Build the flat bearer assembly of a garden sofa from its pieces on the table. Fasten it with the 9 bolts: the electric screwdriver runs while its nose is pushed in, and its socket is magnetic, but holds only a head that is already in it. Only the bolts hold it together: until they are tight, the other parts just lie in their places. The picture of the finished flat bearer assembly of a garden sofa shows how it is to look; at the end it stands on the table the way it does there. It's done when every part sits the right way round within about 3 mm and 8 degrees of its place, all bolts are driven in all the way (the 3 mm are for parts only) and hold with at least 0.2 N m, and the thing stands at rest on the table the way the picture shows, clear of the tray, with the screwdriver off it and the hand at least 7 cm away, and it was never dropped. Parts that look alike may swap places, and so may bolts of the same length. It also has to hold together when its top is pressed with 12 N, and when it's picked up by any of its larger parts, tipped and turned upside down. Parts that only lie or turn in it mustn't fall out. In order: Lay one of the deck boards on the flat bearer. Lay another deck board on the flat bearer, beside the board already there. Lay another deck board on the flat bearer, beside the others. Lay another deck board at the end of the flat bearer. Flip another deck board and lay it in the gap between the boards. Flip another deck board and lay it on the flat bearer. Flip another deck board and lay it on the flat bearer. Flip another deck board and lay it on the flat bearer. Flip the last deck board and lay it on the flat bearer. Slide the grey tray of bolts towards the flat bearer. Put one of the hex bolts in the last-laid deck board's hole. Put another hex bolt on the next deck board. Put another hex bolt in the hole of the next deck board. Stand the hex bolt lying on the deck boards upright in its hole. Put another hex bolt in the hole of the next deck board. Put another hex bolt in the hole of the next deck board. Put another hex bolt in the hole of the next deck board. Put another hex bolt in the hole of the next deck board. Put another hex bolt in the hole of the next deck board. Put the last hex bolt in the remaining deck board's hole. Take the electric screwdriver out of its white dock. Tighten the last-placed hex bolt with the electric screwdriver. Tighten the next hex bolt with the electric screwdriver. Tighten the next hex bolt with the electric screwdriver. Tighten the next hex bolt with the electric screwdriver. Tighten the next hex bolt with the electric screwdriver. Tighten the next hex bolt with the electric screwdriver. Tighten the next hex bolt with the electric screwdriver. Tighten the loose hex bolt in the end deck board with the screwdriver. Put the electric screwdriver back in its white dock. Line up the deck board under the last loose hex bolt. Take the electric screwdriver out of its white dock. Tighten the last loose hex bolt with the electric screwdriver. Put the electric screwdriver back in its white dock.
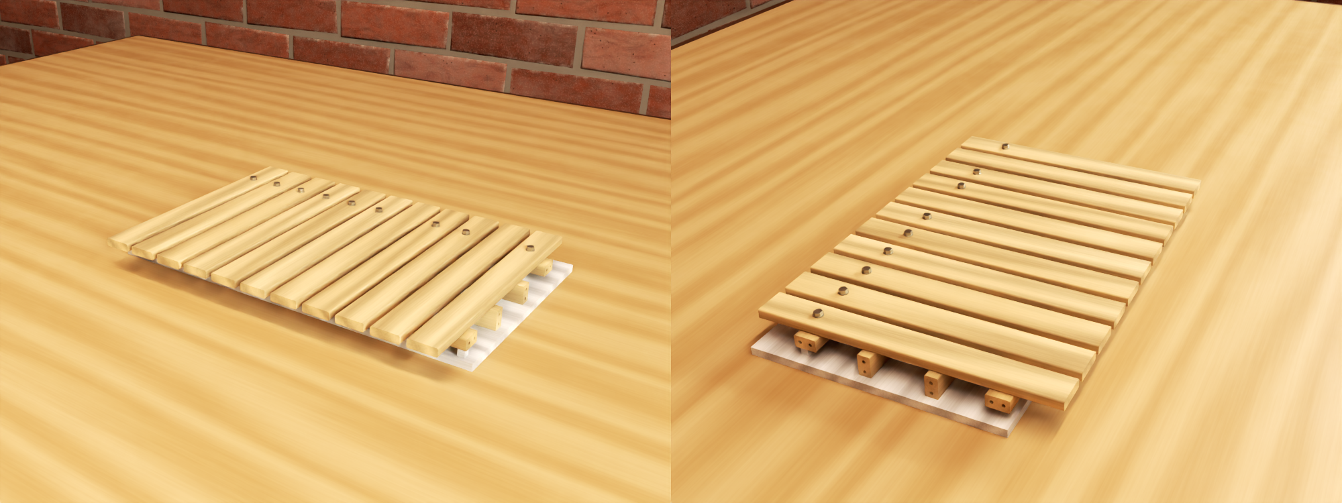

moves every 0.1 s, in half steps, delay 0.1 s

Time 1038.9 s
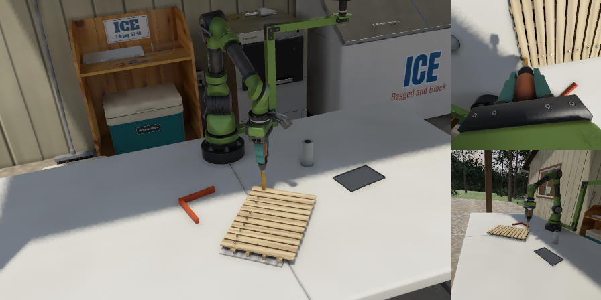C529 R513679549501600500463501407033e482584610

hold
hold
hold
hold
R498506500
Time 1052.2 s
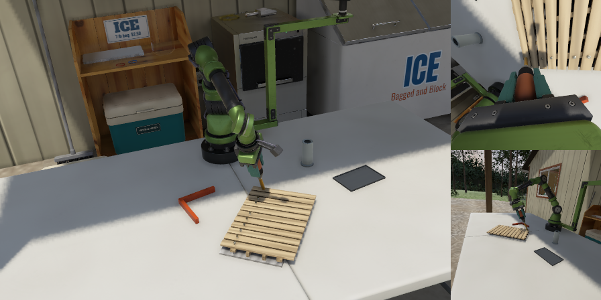C529 R508681538517589542467545417033e472598580

R501480506483498506500
R505474513469500513500
R505476511458500516500
R503480506456500518500
R502486502462500514500
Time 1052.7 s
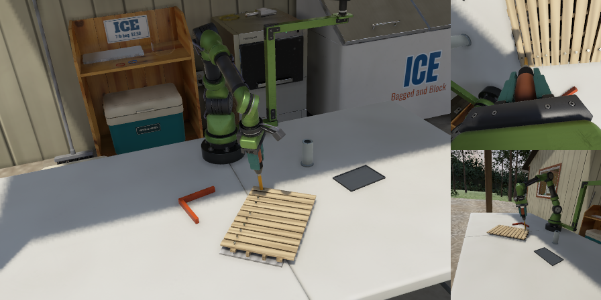C529 R509675540506599513463514408033e478588598

R500490498473500511500
R500494498485500507500
hold
hold
hold
hold
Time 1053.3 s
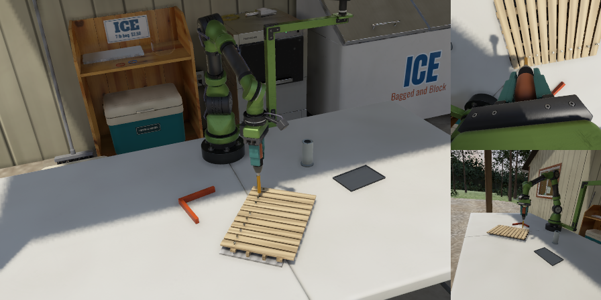C529 R509674539500600500463500407033e480586605

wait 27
R498500498
R497502494
R495504489
R495504487
R495504489
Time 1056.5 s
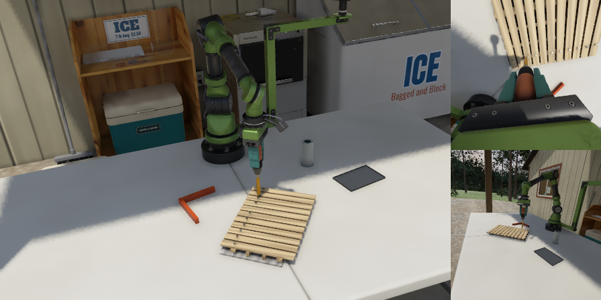C529 R508675537500600500463500407033e479586602

R497506494
R498508498
R500508500
R500508500
R500512500
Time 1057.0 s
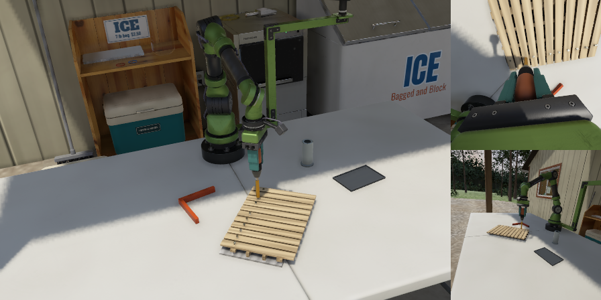C529 R508677537500600500463500407033e479587601

R500512500
R500510500
hold
R500508500498500500500
hold
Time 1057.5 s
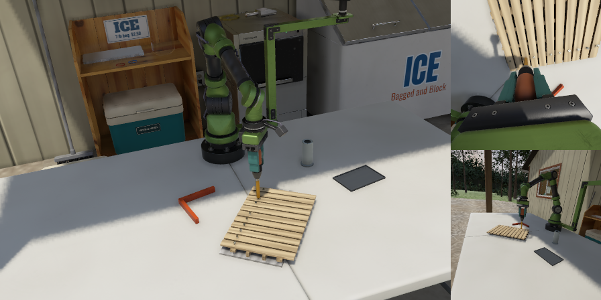C529 R508678537500600501463501407033e479587600

hold
hold
hold
hold
hold
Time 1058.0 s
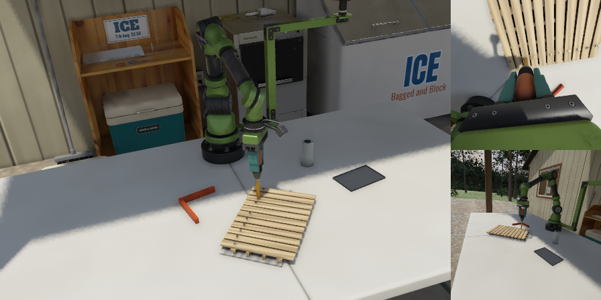C529 R508678537500600500463500407033e479587600

hold
hold
hold
hold
hold
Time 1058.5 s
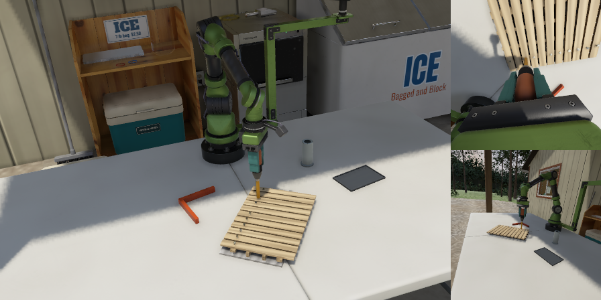C529 R508678537500600500463500407033e479587600

hold
hold
hold
hold
hold
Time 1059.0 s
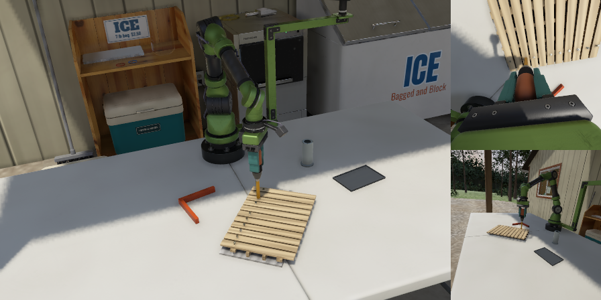C529 R508678537500600500463500407033e479587600

hold
hold
hold
hold
R500506500
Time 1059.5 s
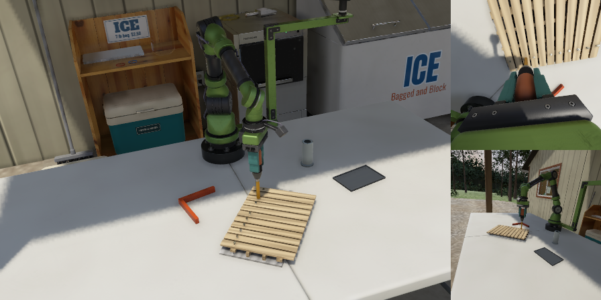C529 R508678537500600500463500407033e479587600

hold
hold
R498506500
hold
hold
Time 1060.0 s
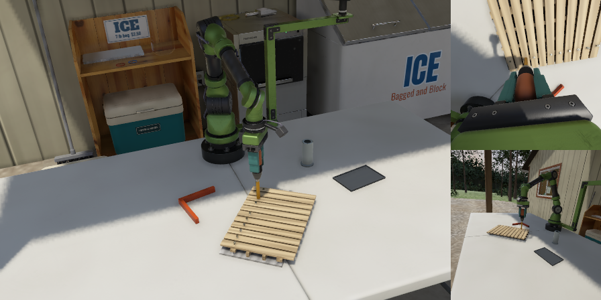C529 R508678537500600500463500407033e479587601

hold
hold
R500506500
R500508500
hold
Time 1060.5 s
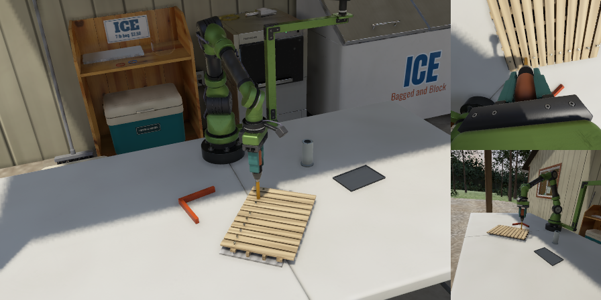C529 R508679537500600500463500407033e479587600

hold
R498508500
hold
hold
hold
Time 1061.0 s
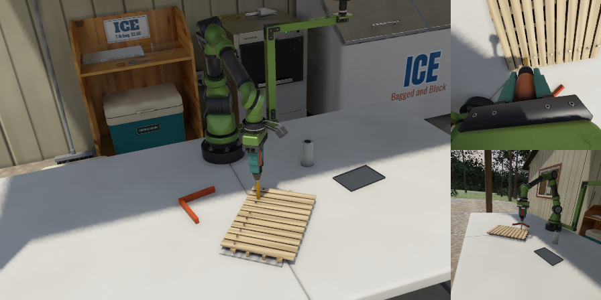C529 R508679537500600500463500407033e479587600

hold
hold
R500508500
hold
hold
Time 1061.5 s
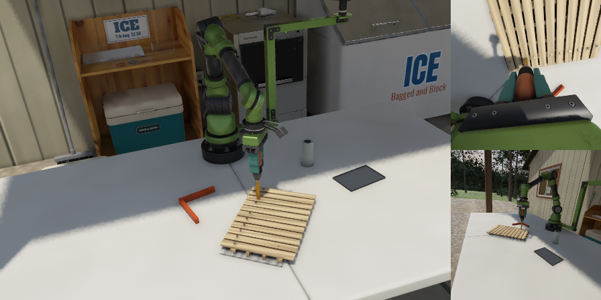C529 R508679537500600500463500407033e479587600

R498508500
hold
R498508500
hold
hold
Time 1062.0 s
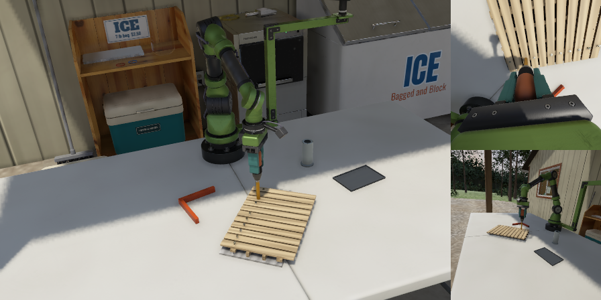C529 R508679537501600500463500407033e479587600

hold
hold
hold
hold
hold
hold
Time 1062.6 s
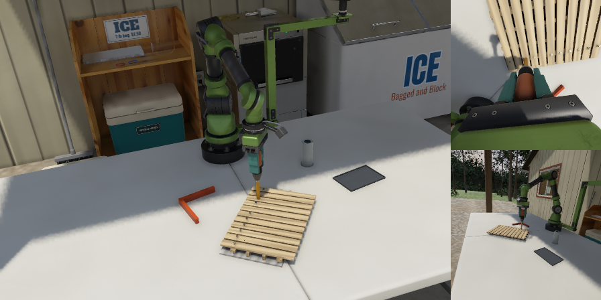C529 R508679537501600500463500407033e479587600

hold
hold
hold
hold
R498504500
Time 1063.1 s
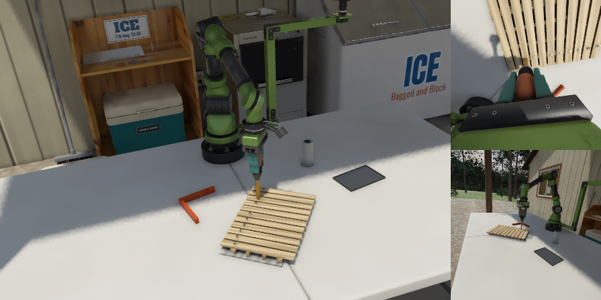C529 R508679537501600500463500407033e479587600

R498502498502500500500
R497500492506500497500
R493500485515500493500
R488504475525500490500
R487508467533500487500
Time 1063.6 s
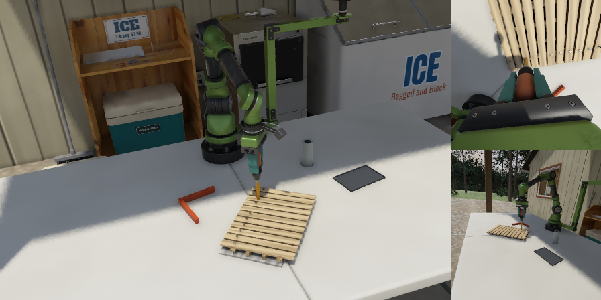C529 R507678535503600506463507407033e478588596

R485512464536500485500
R487512467534500485500e474560417
R489512471531502487500
R490506479523502490500
R495494489
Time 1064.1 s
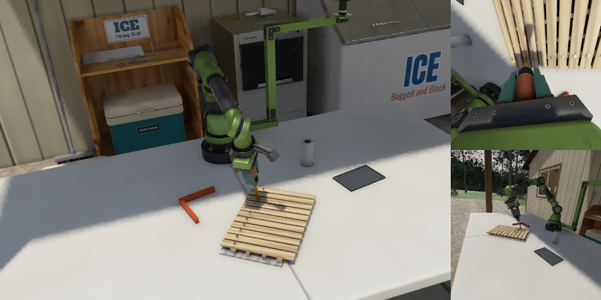C529 R504681525515590540466543416033e472605572

R502484504492500501500
R506476517475500510500
R510474525462500516500
R511478529456500518500
R511482527458500516500
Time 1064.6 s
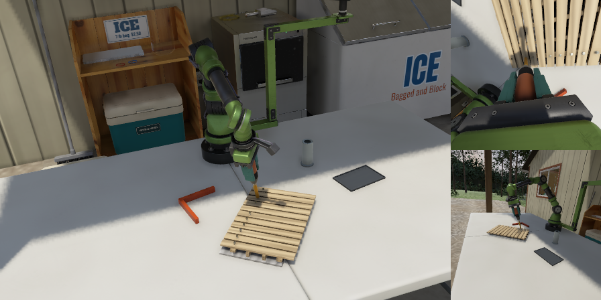C529 R505677528510596526464528411033e474596582

R510486521469500513500
R507492513479500510500
R503496506
hold
hold
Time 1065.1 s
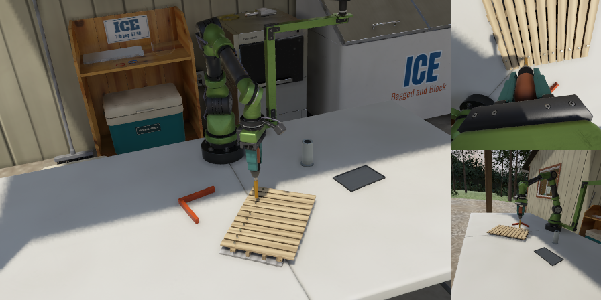C529 R507674533500600500463500407033e479587599

hold
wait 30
R498500498
R497502494
R495504489
R495504489
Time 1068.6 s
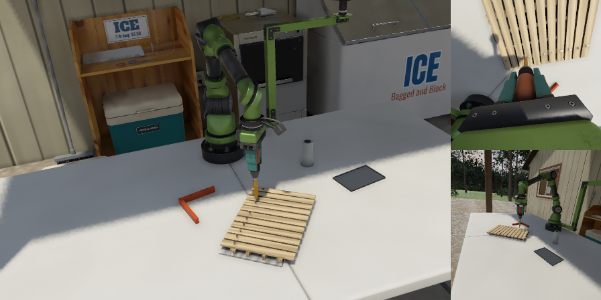C529 R506675532500600500463500407033e478588598

R497506492498498500500
R498508496
R500510500500500500500
R500508500
R500508500
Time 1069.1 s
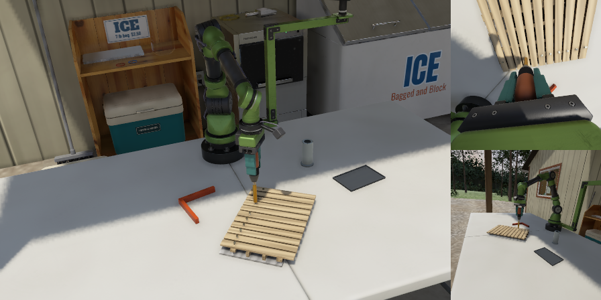C529 R506677530500600500463500407033e478588597

R500512500
R500512500
R500512502
R502510502
hold
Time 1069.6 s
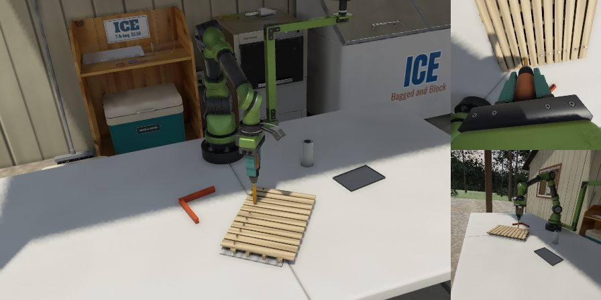C529 R505677530499600499463499407033e478589596

R502510500
hold
hold
hold
hold
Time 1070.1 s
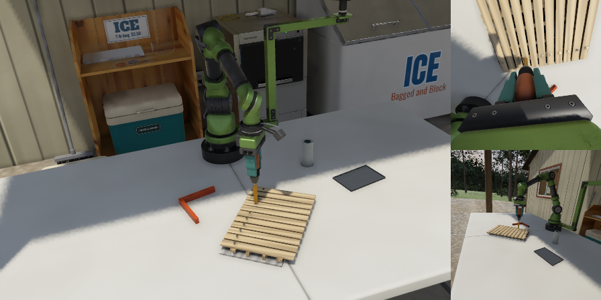C529 R506678530500600500463500407033e478589596

hold
hold
hold
hold
hold
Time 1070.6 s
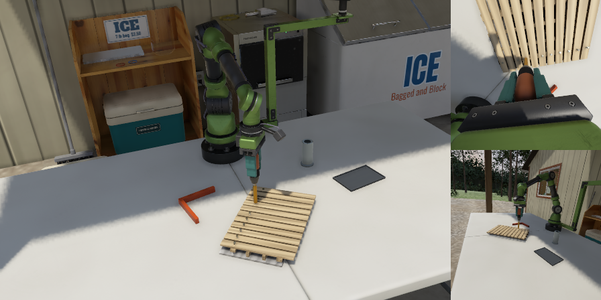C529 R506678530500600500463500407033e478589596

hold
hold
hold
hold
hold
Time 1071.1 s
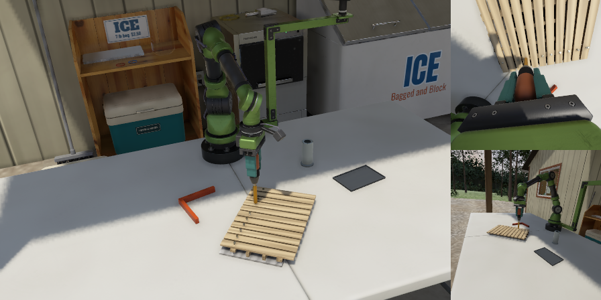C529 R506678530500600500463500407033e478589596

hold
R500506500
hold
R500508500
hold
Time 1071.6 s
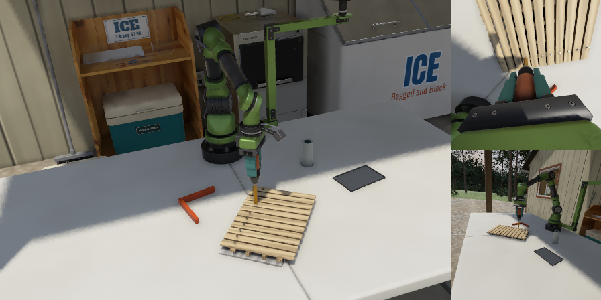C529 R506678530500600500463500407033e478589596

hold
hold
R498506500
hold
hold
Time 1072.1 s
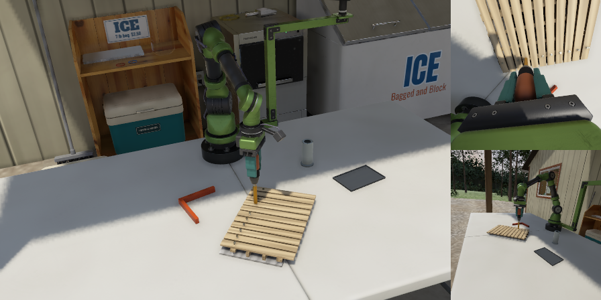C529 R506678530500600500463500407033e478589596

hold
R498508500
hold
hold
R498508500
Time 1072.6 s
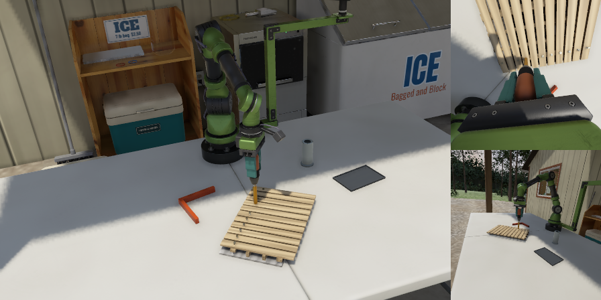C529 R506679530500600500463500407033e478589596

hold
R500508500
hold
R498508500
R498508500
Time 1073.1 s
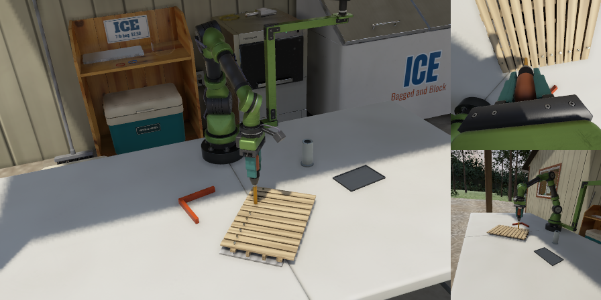C529 R506679530500600500463500407033e478589596

hold
hold
hold
R500508500
hold
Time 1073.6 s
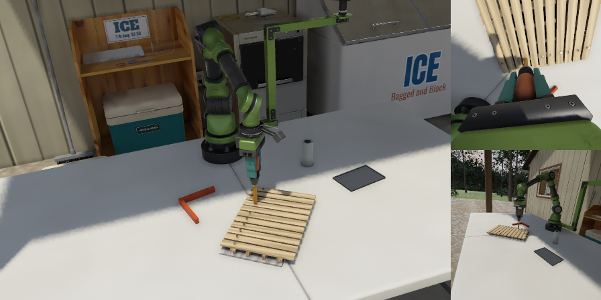C529 R506679530500600500463500407033e478589595

R498508500
R498510500
hold
hold
hold
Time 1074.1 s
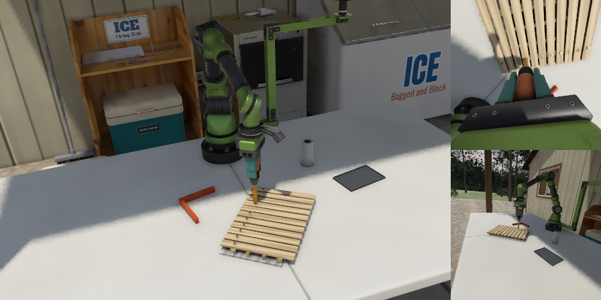C529 R506679530500600500463500407033e478589595

hold
R500510500
hold
R498510500
hold
hold
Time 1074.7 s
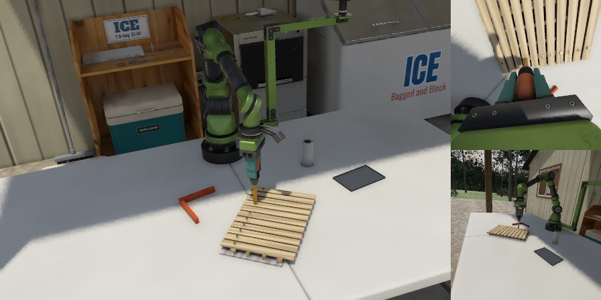C529 R506679530500600500463500407033e478589595

hold
hold
hold
hold
hold
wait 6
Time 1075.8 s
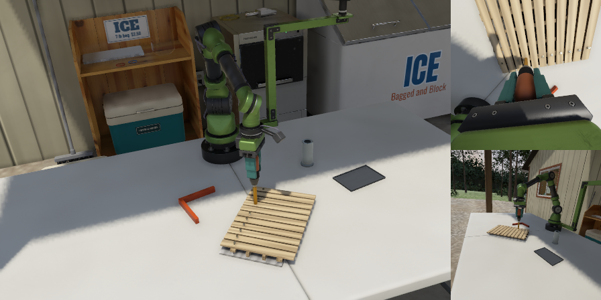C529 R506679530500600500463500407033e478589595

hold
hold
hold
hold
hold
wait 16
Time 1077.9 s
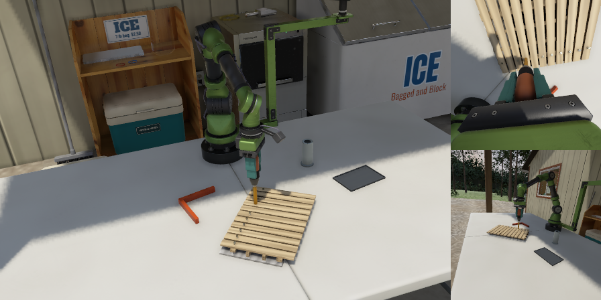C529 R506679530500600500463500407033e478589595

hold
hold
hold
hold
hold
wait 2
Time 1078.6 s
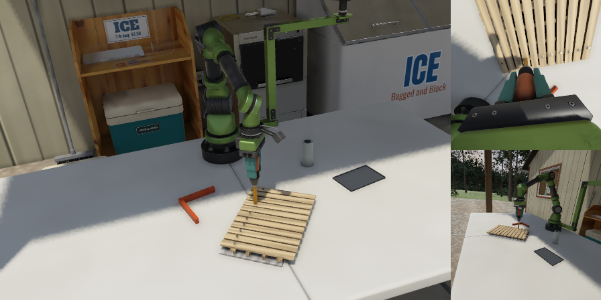C529 R506679530500600500463500407033e478589595

hold
hold
hold
hold
hold
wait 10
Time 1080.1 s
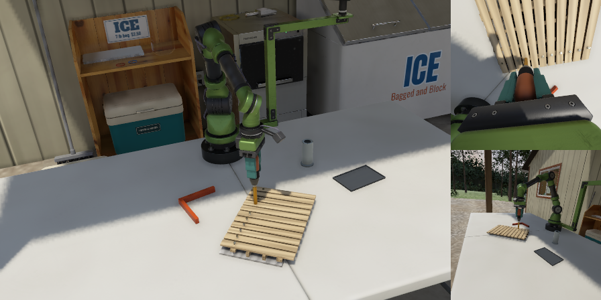C529 R506679530500600500463500407033e478589595

hold
hold
hold
hold
hold
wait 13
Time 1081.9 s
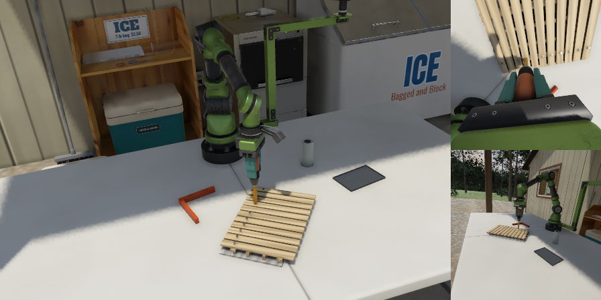C529 R506679530500600500463500407033e478589595

hold
hold
hold
hold
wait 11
R500506500
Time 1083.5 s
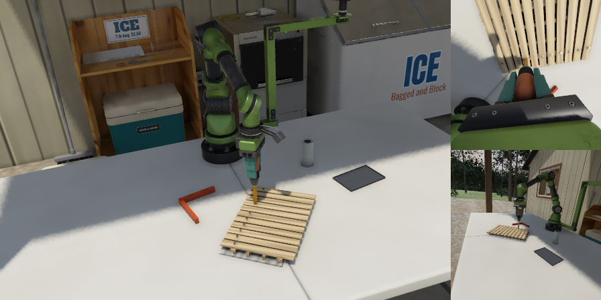C529 R506679530500600500463500407033e478589595

R500504498500500500500
R499500494504500498500
R495500487511500495500
R490504477523500490500
R485508468532500485500e472546423
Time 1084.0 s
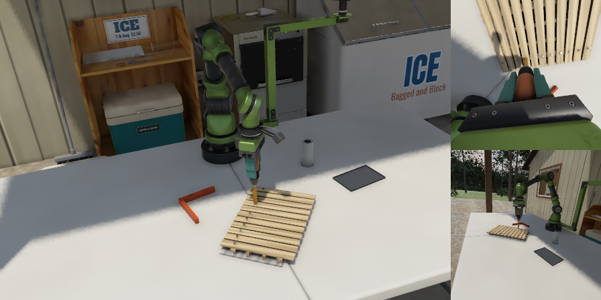C529 R505678528502600507464508407033e476592589

R485510464536502483500
R487512467536502485500
R489512471531500487500
R490508477525500488500
R495500487513500493500
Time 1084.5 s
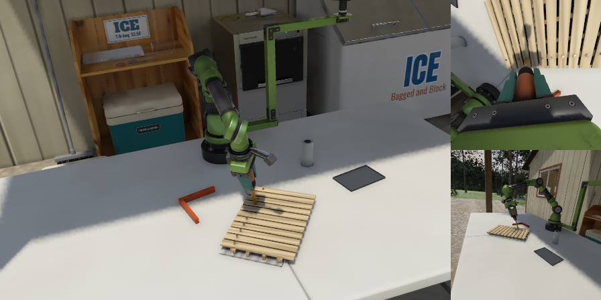C529 R501680519515591539466541415033e472609568

R500488498498500500500
R503478508479500508500
R503474510464500515500
R503476508456500518500
R502482504456500518500
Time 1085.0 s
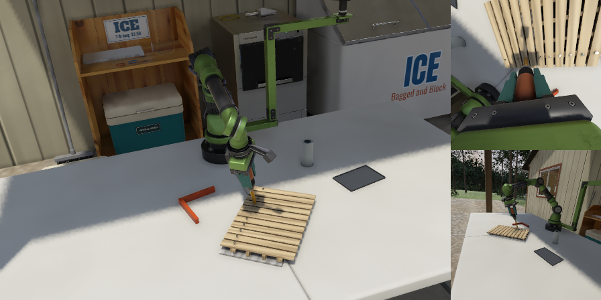C529 R501677520511596528465530411033e473601576

R500488500465500513500
R498492498477500510500
R498494500489500505500
R500496500
hold
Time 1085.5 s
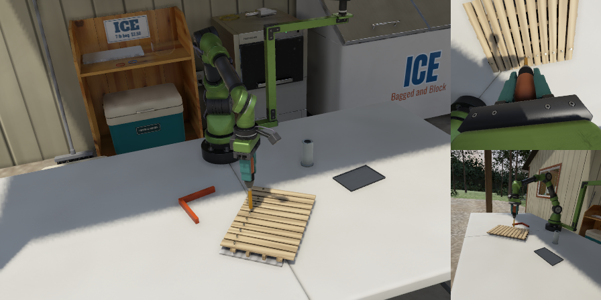C529 R501674520500600500463500407033e477592590

hold
hold
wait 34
R498500496
R495504489
R495506487
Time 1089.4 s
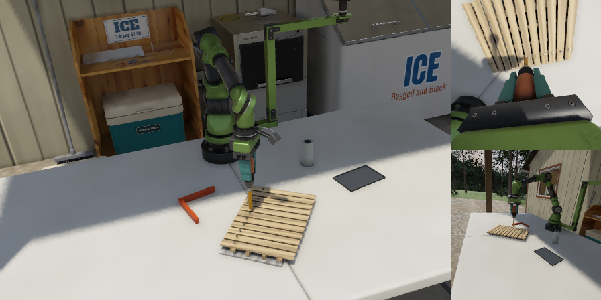C529 R501675519500600500463500407033e476592589

R495506489
R497504494
R498506496
R500508498
R502508500
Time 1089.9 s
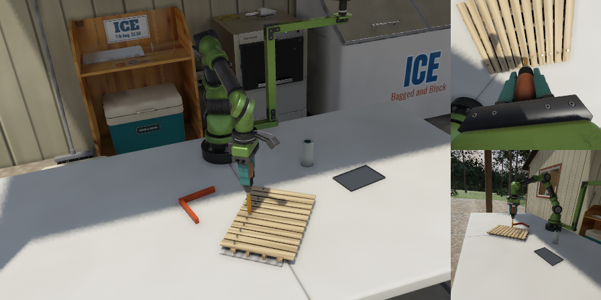C529 R500676517500600500463500407033e476593587

R500512502
R500512502
R500512502
hold
R502510500
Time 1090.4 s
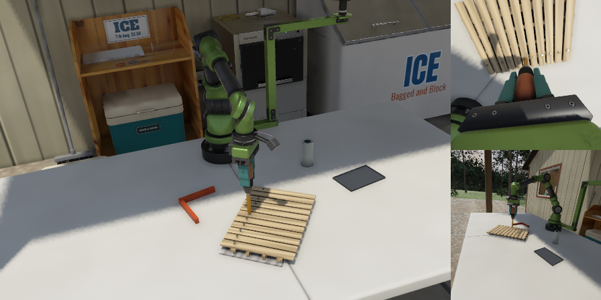C529 R500677517500600500463500407033e476593587

R502510500498500498500
hold
hold
hold
hold
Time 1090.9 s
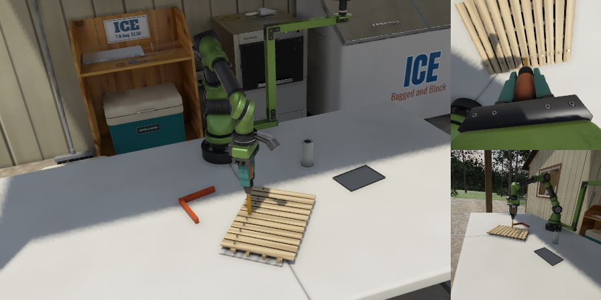C529 R500678517501600500463500407033e476593587

R500506500
hold
hold
hold
hold
